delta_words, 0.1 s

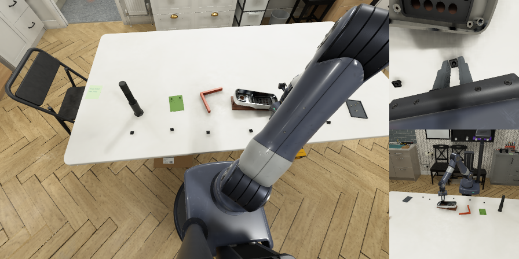R 398 656 412, 0 100 0, 93 0 38, 18. Base. Camera 676, 0 88 47, 100 0 0

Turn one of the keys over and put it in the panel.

R right 0 close 2
